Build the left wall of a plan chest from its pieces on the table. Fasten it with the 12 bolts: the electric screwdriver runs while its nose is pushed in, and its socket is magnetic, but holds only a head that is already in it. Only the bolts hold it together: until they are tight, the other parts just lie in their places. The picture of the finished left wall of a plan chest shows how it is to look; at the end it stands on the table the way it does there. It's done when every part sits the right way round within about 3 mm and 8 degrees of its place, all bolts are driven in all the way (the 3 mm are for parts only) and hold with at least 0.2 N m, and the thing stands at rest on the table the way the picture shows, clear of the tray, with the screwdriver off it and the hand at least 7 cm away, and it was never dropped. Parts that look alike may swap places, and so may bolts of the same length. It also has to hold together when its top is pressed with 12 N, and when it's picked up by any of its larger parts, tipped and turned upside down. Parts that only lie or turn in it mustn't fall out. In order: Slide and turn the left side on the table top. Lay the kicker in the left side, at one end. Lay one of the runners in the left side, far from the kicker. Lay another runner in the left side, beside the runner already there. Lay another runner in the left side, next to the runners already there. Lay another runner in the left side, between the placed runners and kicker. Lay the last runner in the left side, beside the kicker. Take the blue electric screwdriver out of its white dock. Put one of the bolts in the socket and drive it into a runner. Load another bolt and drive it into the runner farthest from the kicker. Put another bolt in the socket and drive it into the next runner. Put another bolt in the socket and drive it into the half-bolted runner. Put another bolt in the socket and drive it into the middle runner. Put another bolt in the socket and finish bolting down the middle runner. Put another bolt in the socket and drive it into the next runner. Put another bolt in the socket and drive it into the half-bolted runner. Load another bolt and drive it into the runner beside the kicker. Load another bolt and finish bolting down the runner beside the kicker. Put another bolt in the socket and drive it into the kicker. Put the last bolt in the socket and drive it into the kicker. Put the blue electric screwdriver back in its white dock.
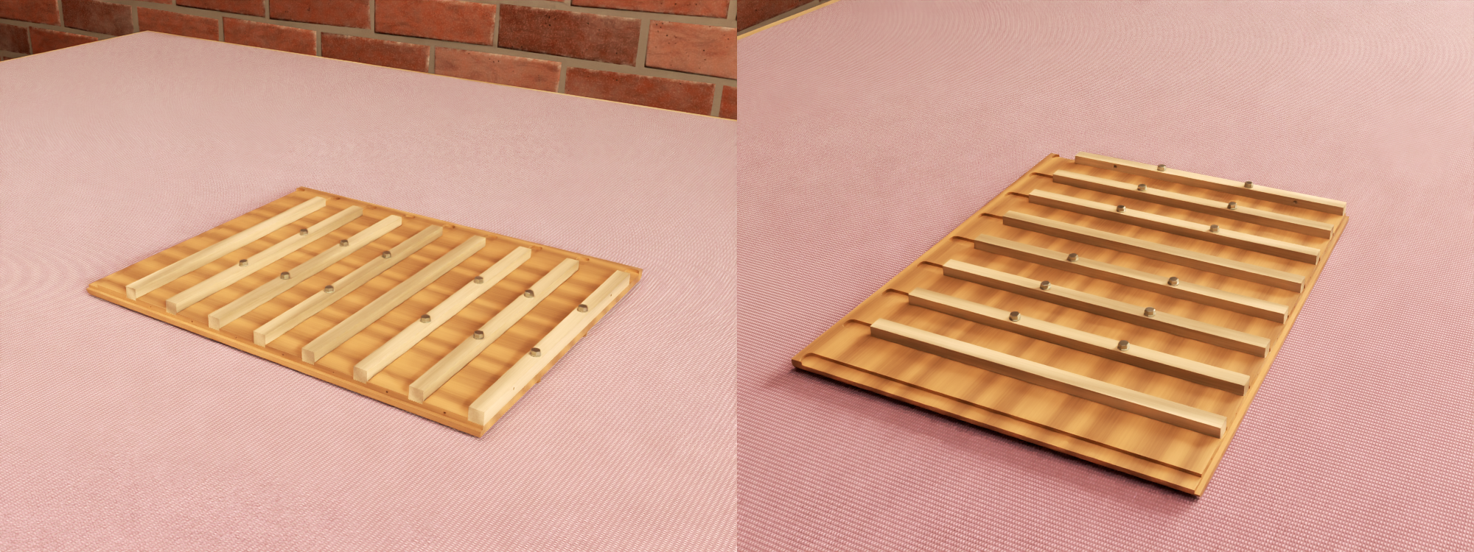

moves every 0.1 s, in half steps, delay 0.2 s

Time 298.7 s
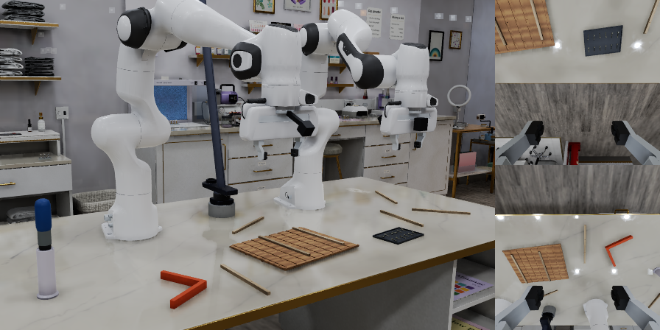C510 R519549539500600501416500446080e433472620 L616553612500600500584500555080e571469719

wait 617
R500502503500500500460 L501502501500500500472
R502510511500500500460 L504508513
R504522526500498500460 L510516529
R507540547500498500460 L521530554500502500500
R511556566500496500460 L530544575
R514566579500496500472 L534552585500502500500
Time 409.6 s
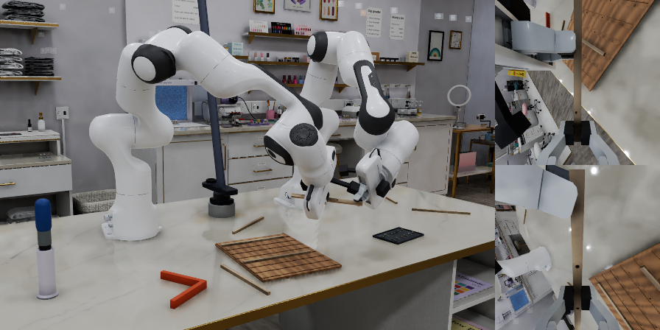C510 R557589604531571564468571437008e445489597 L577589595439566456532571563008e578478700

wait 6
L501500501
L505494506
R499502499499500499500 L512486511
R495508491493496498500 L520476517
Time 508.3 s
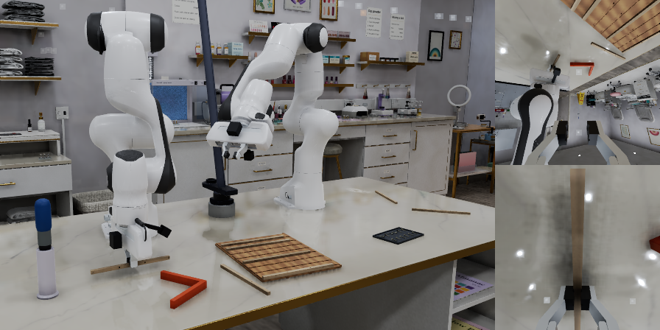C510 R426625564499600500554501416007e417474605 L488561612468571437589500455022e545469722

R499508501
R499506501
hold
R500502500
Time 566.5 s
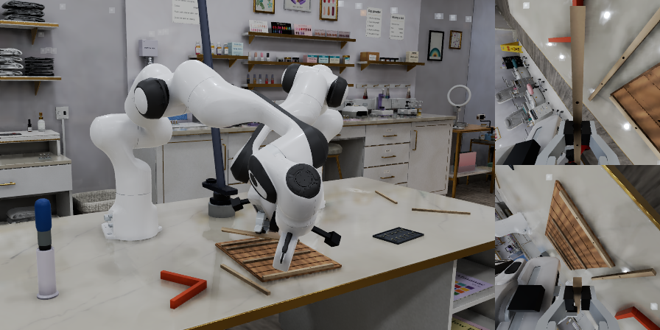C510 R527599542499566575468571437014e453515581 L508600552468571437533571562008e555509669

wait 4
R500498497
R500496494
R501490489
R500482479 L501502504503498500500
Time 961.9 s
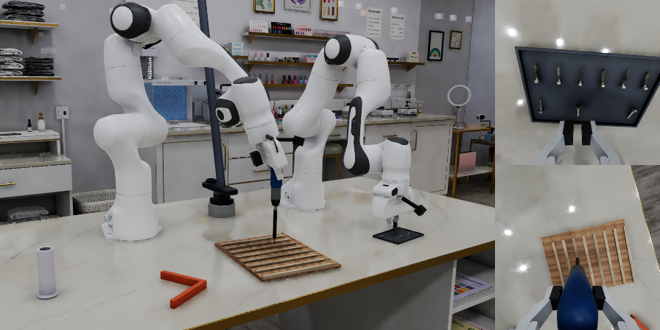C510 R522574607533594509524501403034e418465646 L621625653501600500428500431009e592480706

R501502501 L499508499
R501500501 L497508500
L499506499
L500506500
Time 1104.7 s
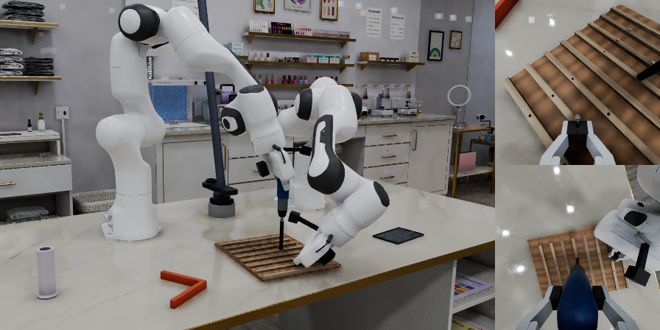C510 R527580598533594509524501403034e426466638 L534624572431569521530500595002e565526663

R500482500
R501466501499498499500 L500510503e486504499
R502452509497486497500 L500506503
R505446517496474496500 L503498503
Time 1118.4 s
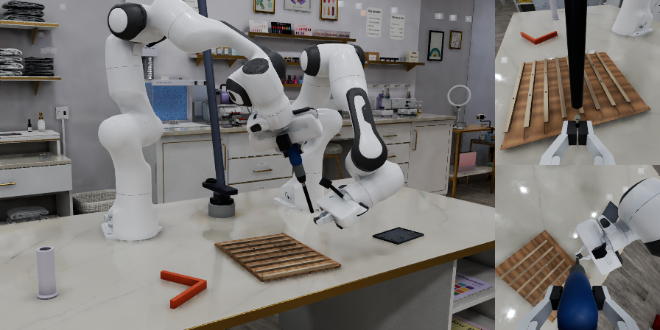C510 R533556602539582541591471470034e420465637 L550607606413546480477500597002e571488685

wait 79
R500500500
R503504500
R506510500
R507512502
R505512503
R505512503 L500498500
R504512502
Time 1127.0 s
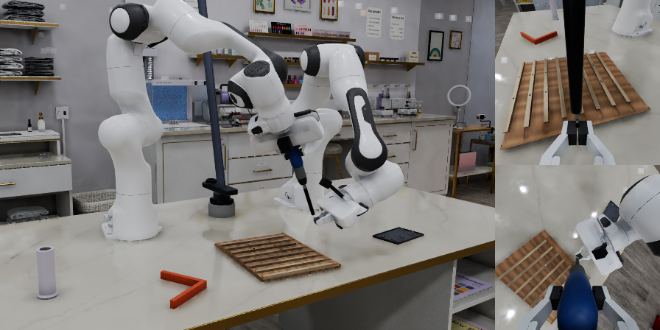C510 R534558603539582541591471471034e422466637 L550607607413546480477500597002e571488685

R506512500
R506512500
R506514500
R504512502
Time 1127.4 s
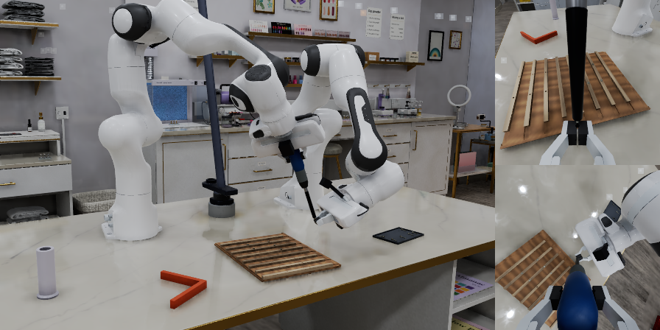C510 R535560603540582541591471470034e423466636 L551607607414546480477500597002e571488685

R504510502
hold
R497498500
R494492500
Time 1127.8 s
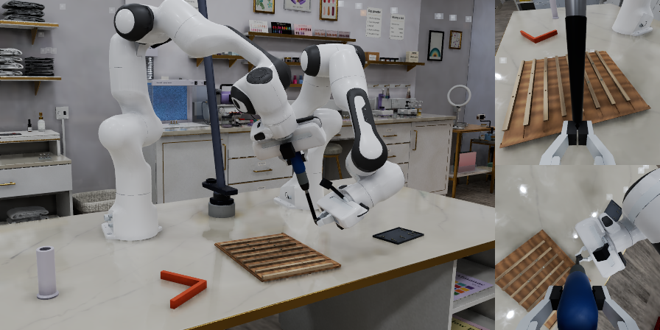C510 R536562603539582541591471471034e425466636 L551608607414546480477500597002e571489685

R496494498
hold
R500498500
hold
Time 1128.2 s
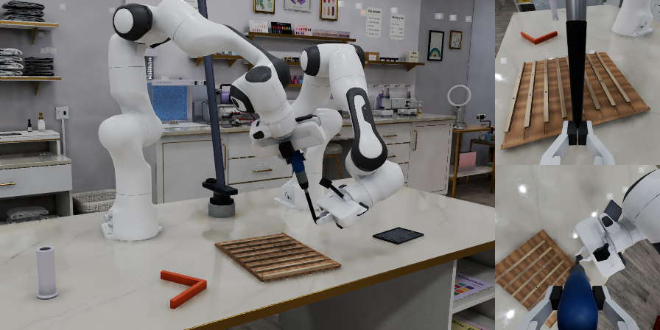C510 R535561603540582541591471470034e424466636 L551607606414546480477500597001e571488685

hold
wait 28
L500502500500500500519
hold
L500500500
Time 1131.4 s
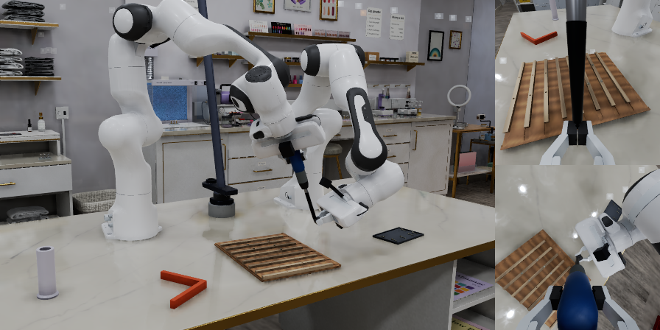C510 R535561603539582541591471470034e424466636 L550607607413546480477500597001e571488685

hold
hold
hold
hold
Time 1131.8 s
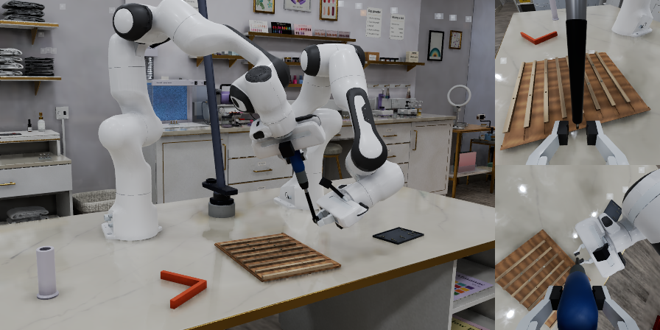C510 R535561603539582541591471470034e424466636 L550607606413546480477500597020e571488685

hold
R497498500 L504498502
R493498498 L513494502
R485500495500504500500 L524488506499500499500
R474502491501510504500 L536484511499500496500
R467504487499524511500 L553488517495504486496
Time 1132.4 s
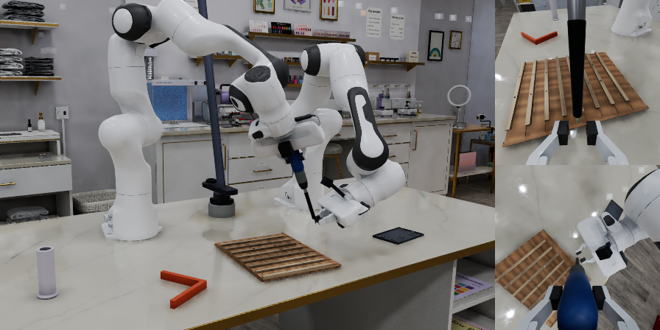C510 R534561603540582541591471470034e423466636 L552606607413546480477500597020e572488686

R464506481500538518500 L570498524492512470500
R463510480500548521500 L582512531488518454496
R460512477500554521500 L590522538486524445497
R460510477500558521500 L594524539486528440500
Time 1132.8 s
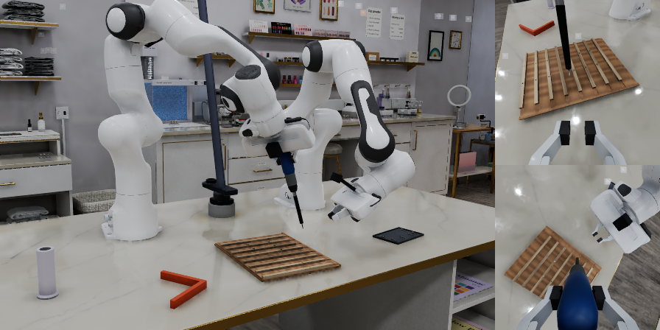C510 R528562600539585534587478455034e419465638 L562605610418554481481506598017e573485690

R460510477502558520500 L597522539488530441500
R460512477503558516500 L597522539489534443500
R460512477504558513500 L600524540493536444500
R463512480507554510500 L598522541496536450500
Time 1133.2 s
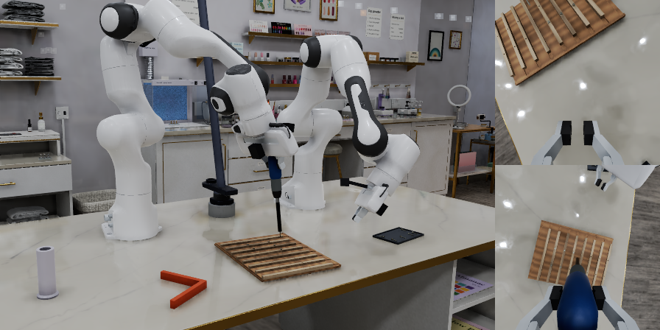C510 R519565595536592518560493420034e413465641 L584610619446583488509520598014e571481694

R468514485507544507500 L600520542498536453500
R478520490505530506500 L598520544498538456500e495504494
R489524494503514503500 L592516543499540460500
R496524498501504501500 L587518543502538466500
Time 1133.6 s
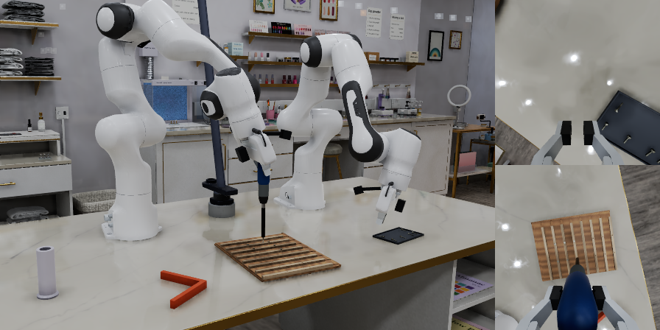C510 R512569591534594510527500404034e410464644 L605614628475597495541515590014e571480696

R500516500 L582524537503534473500
R500508500 L565532531504526480500
L544534519502518487500
L522528510500510494500
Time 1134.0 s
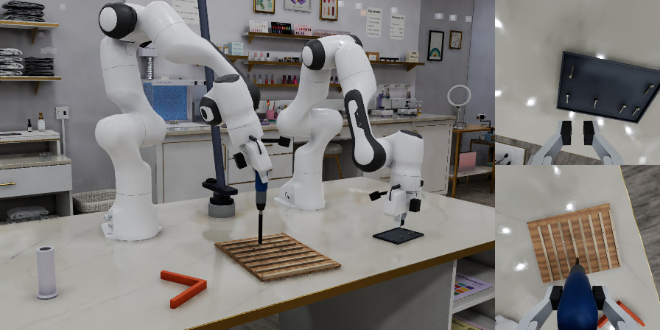C510 R511573591533594509524501403034e413465643 L623618636495600499565503576014e572481693

L510520505500504497500
L504512502
R500498500
hold
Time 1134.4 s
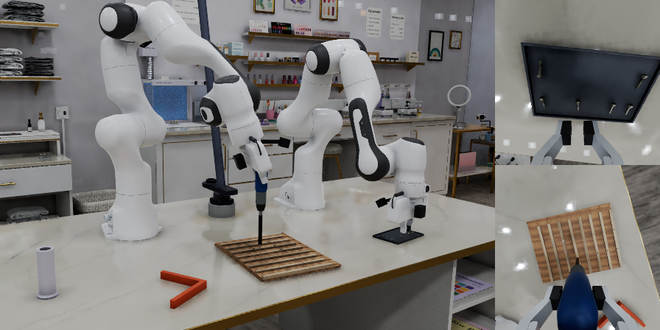C510 R511573591533594509524501403034e413465643 L628623638499600500570500571014e575485690

hold
hold
hold
hold
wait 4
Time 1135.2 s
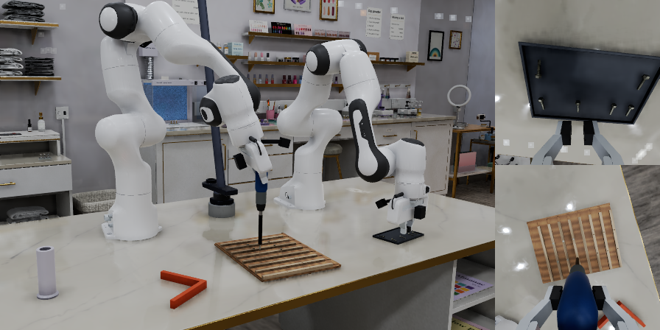C510 R511573591533594509524501403034e413465643 L628624638500600500570500572014e575486689

hold
hold
hold
hold
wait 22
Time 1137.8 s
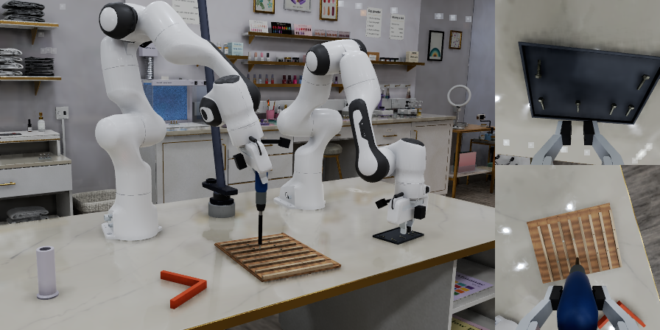C510 R511573591533594509524501403034e413465643 L628624638500600500570500572014e575486689

hold
hold
hold
hold
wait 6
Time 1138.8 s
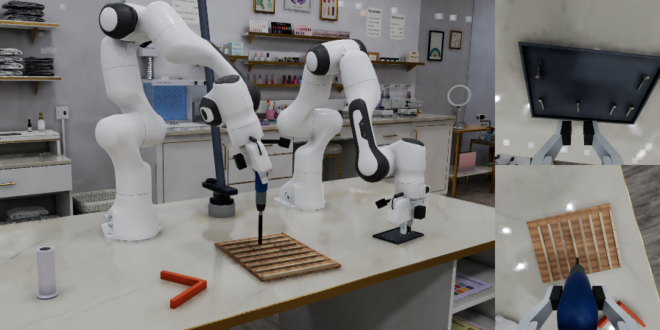C510 R511573591533594509524501403034e413465643 L628624638500600500570500572014e575486689

hold
hold
hold
hold
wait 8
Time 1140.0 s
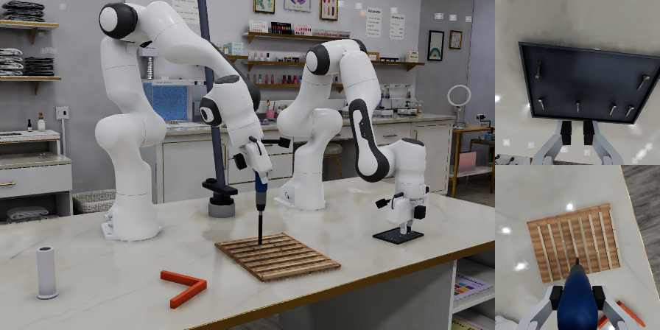C510 R511573591533594509524501403034e413465643 L628624638500600500570500572014e575486689

hold
hold
hold
hold
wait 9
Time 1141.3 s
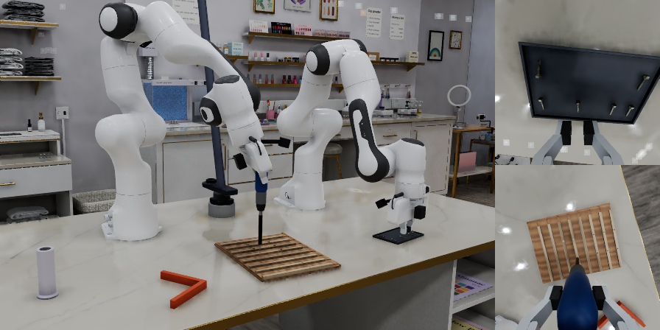C510 R511573591533594509524501403034e413465643 L628624638500600500570500572014e575486689

hold
hold
hold
hold
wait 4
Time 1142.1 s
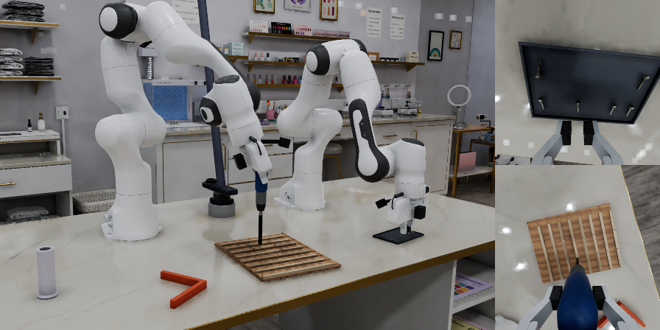C510 R511573591533594509524501403034e413465643 L628624638500600500570500572014e575486689

hold
hold
hold
hold
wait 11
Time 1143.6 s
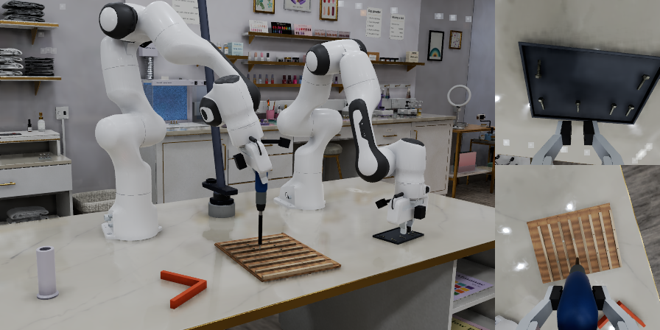C510 R511573591533594509524501403034e413465643 L628624638500600500570500572014e575486689

hold
R500500500 L499500501500500500496
R500502500 L496504501500502500500
R500504500 L496508501
R499506499 L497512503500502500500
R499506499 L498512504500502500500
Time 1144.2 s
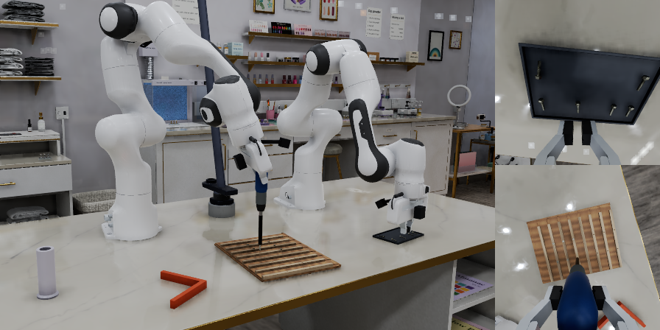C510 R511574591533594509524501403034e413465642 L627624638500600500570500571009e575486689

R499504499 L498512504
L499508501500502500500
L500506500
L500506500
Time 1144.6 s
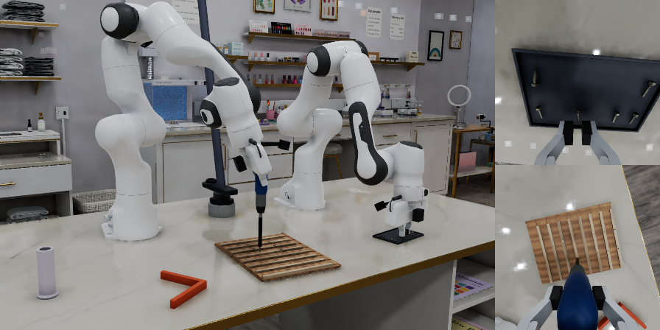C510 R511575590533594509524501403034e414465642 L627626639500600500571500570009e576487688

L500508500
L500506500
hold
L500500500
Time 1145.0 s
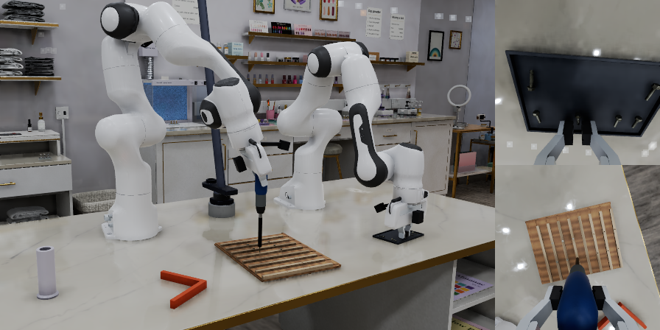C510 R511575590533594509524501403034e414465642 L627628639500600500572500570009e576488687

hold
hold
L501502499
R500500500
L500502500
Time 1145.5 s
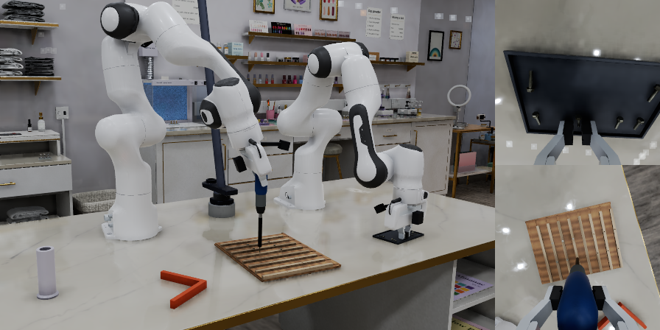C510 R511575590533594509524501403034e414465642 L627628639500600500572500570009e576488687

hold
hold
L500500500
hold
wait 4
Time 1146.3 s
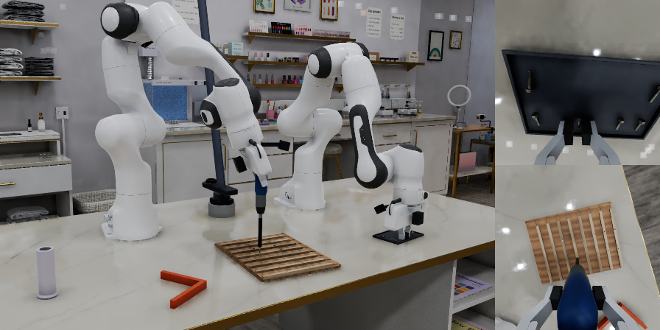C510 R511575590533594509524501403034e414465642 L627629638500600500572500570009e577488687

hold
hold
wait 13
R500500500
hold
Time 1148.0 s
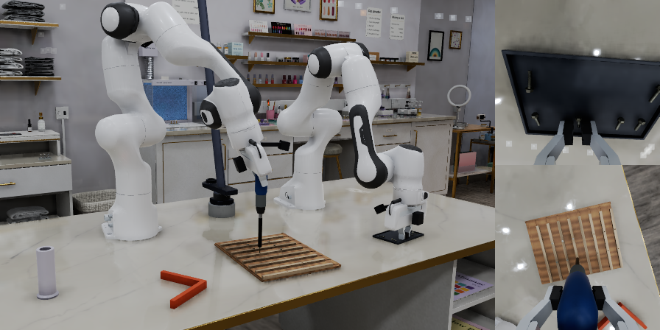C510 R511575590533594509524501403034e414465642 L627629639500600500572500570009e577488687

R500502500
hold
hold
hold
R500500500
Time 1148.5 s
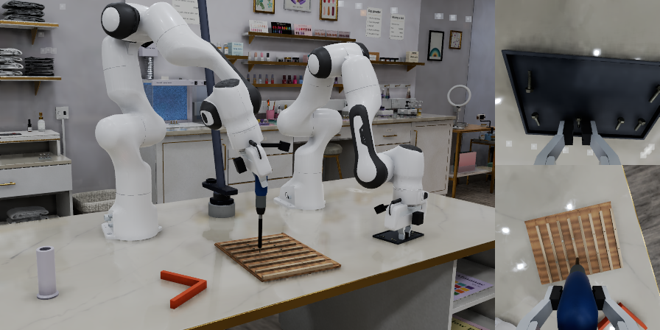C510 R511576590533594509524501403034e415465641 L627629639500600500572500570009e577488687

R500502500
hold
hold
hold
hold
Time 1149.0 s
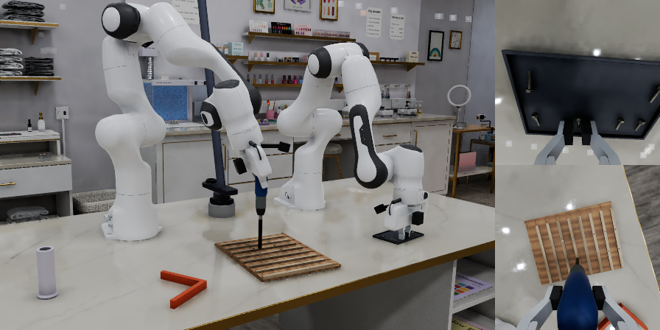C510 R511576590533594509524501403034e415465641 L627629638500600500572500570009e577488687

hold
hold
hold
hold
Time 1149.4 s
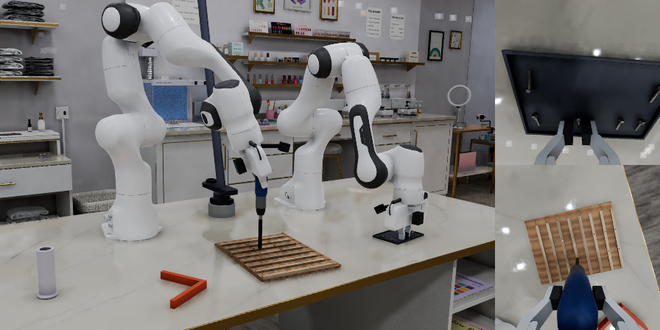C510 R511576590533594509524501403034e415465641 L627629639500600500572500570009e577488687

hold
hold
hold
hold
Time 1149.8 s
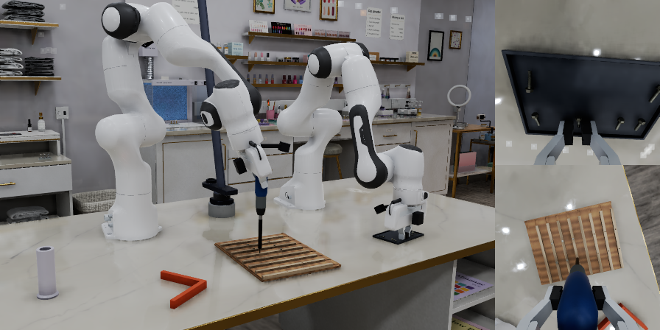C510 R511576590533594509524501403034e415465641 L627629639500600500572500570009e577488687

L500500500500500500497
R500502500
R500506500
R500508500 L500500500500500500497
R499510501
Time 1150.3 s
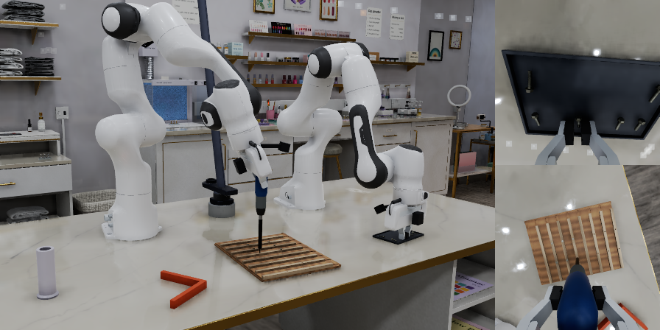C510 R511576590533594509524501403034e415465641 L627629639500600500572500570008e577488687

R499510501
R499510501
R500510500
R500510500 L500500500500500500505
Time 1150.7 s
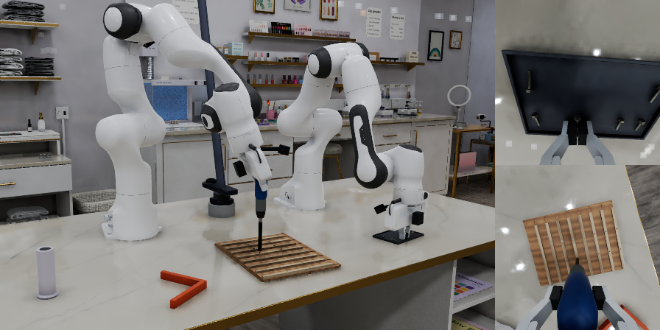C510 R511578591534594509524501403034e416465640 L627629639500600500572500570002e577488687

R500508500
hold
R499508499
hold
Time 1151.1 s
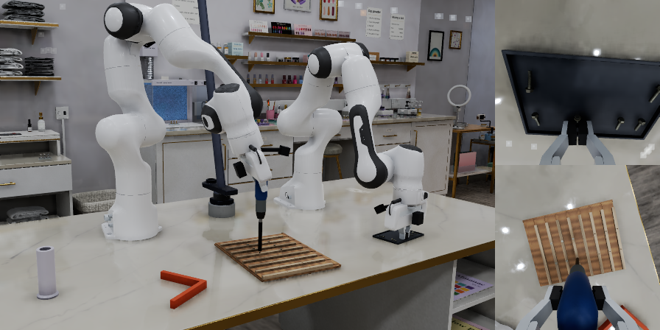C510 R511579590533594510524501403034e417465640 L627629639500600500572500570002e577488687

hold
R499508501
hold
hold
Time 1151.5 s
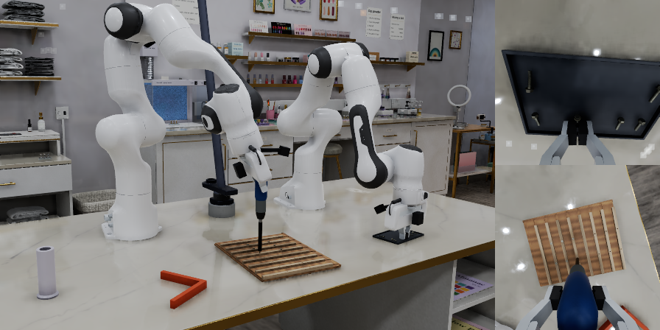C510 R511579590533594510524502403034e417465640 L627629639500600500572500570002e577488687

hold
R499508501
R500508500
R500506500
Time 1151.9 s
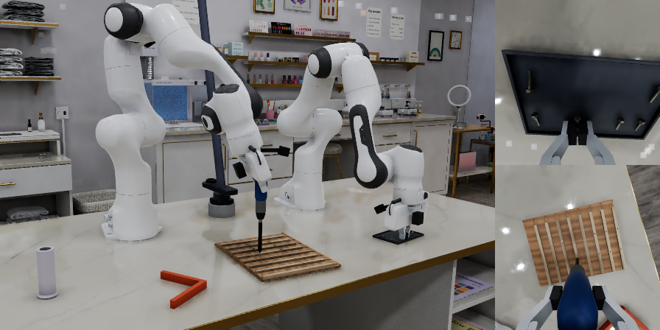C510 R511579590534594510524502403034e417465640 L627629639500600500572500570002e577488687

R499504499
R499502499
hold
hold
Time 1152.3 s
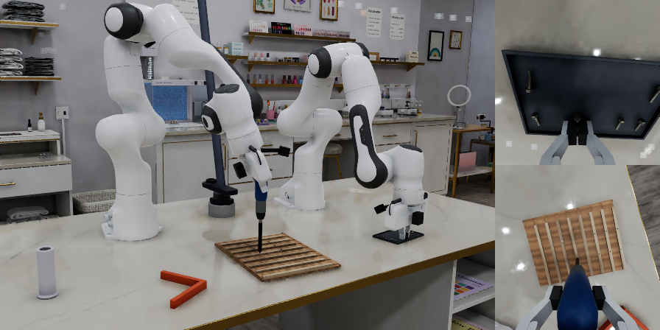C510 R511579590533594510524502403034e417465640 L627629638500600500572500570002e577488687

hold
hold
hold
hold
